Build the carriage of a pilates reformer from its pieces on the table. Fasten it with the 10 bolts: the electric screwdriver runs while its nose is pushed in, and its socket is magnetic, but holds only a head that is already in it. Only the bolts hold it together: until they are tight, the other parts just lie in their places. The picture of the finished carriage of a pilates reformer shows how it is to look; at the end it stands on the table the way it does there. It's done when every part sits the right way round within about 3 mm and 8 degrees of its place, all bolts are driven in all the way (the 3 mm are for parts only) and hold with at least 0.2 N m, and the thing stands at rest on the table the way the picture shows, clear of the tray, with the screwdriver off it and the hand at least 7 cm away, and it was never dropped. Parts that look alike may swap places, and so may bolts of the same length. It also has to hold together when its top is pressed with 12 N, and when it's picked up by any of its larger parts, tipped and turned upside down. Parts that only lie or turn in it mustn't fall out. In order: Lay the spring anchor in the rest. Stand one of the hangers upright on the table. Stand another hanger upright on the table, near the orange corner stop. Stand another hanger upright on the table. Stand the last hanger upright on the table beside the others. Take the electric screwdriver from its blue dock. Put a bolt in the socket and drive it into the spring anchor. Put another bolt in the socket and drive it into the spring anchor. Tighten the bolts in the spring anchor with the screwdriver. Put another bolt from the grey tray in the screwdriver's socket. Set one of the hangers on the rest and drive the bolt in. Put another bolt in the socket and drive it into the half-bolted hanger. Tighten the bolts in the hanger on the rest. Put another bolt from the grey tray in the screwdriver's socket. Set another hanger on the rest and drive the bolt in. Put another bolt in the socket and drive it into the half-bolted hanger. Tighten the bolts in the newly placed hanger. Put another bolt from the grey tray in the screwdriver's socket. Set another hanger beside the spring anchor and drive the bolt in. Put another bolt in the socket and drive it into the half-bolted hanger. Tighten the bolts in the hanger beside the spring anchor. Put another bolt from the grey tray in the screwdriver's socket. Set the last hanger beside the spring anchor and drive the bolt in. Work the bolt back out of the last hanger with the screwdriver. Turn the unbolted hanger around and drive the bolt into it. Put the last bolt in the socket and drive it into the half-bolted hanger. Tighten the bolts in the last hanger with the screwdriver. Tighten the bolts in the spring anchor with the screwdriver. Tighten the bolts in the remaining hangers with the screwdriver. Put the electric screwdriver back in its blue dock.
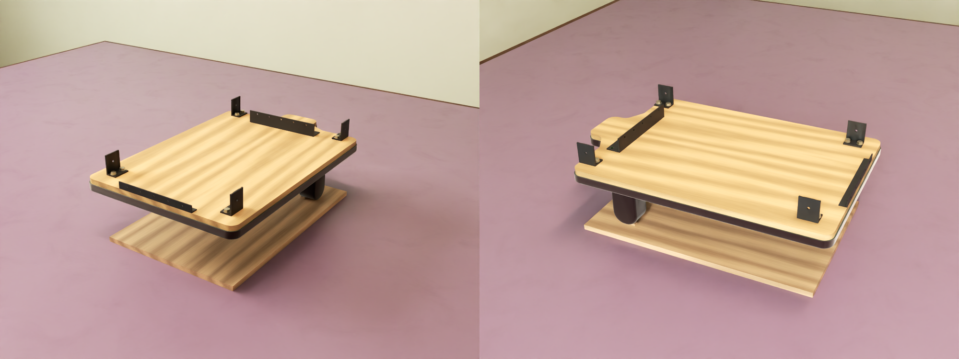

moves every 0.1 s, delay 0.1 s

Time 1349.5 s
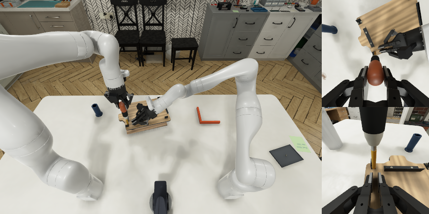C550 R463679369420555475470499595011e599603386 L454639365500600501599500488034e421529299

hold
hold
hold
hold
hold
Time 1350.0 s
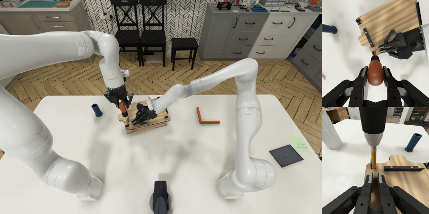C550 R463679369420555475470500595011e599604386 L454639365500600501599500487034e421529299

hold
hold
hold
hold
R503508500 L501495501
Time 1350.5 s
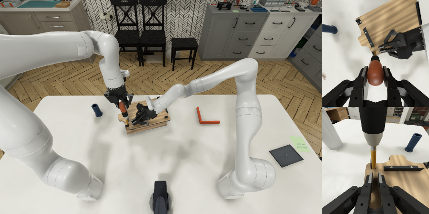C550 R463679369420555475470499595011e599603386 L454639365500600501599500487034e421529299

R502507500 L501496501
R501506499 L501497501
R501504499 L501498501
R501503500 L501499501
R501501500 L500499501
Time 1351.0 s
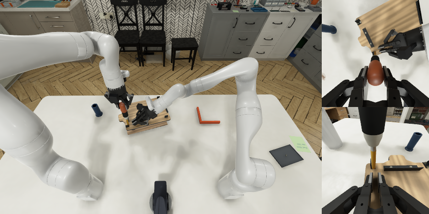C550 R464679369421556476470500595011e598602386 L454640365501600501599500487034e421529300

L500499501
hold
hold
L500499500501500499500
hold
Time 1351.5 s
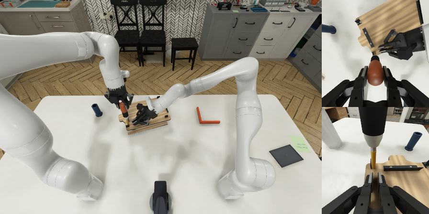C550 R464679369421557476470500596011e598602386 L454640365501600501599499487034e421529300

R500501500
hold
hold
hold
hold
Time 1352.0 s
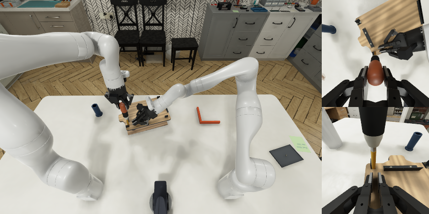C550 R464679369421557476470500595011e598602386 L454640365501600501599499487034e421529300

hold
hold
hold
hold
hold
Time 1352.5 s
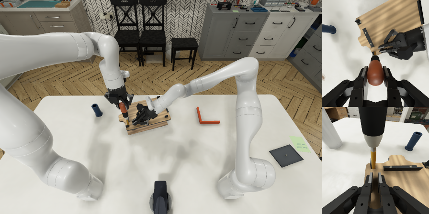C550 R464679369421557476470500596011e598602386 L454640365501600501599499487034e421529300

hold
hold
hold
hold
hold
hold
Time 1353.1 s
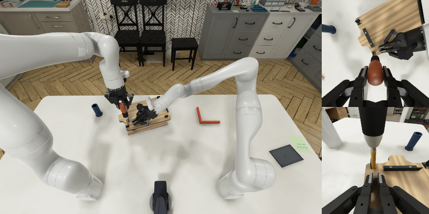C550 R464679369421557476470500595011e598602386 L454641365501600501599499487034e421529300

hold
hold
hold
hold
hold
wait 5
